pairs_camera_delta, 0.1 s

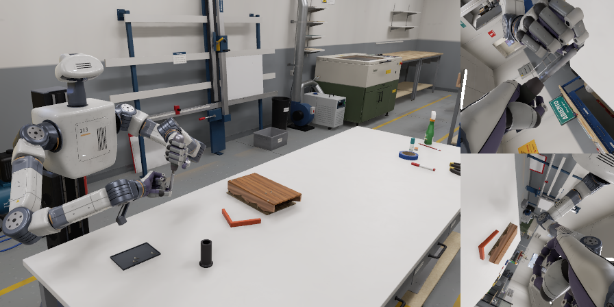R -200 130 1381, 90 15 41, -35 -31 88, 0, tips 18 41 106, 19 54 107, 6 44 66, -10 42 59, -21 40 53. L -128 28 1322, 82 38 -43, 55 -30 78, 0, tips 35 -64 103, 20 -39 66, 5 -37 67, -9 -31 64, -22 -30 63. Base. Camera 815, 3 -94 -33

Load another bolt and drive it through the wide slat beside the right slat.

R: position x=+0 y=+0 z=+0 thumb thumb_x=+0 thumb_y=+3 thumb_z=-2 index index_x=+0 index_y=-2 index_z=-1 middle middle_x=+0 middle_y=+0 middle_z=+0 ring ring_x=+0 ring_y=+0 ring_z=-1 little little_x=+0 little_y=+0 little_z=+0 | L: position x=-1 y=+1 z=-1 rotation rx=+0.0 ry=+0.9 rz=+0.3 thumb thumb_x=+0 thumb_y=-2 thumb_z=+0 index index_x=+1 index_y=-6 index_z=-8 middle middle_x=-1 middle_y=-8 middle_z=-6 ring ring_x=-1 ring_y=-10 ring_z=-9 little little_x=-1 little_y=-11 little_z=-15 | base forward=+0 left=+0 turn_left=+0.0
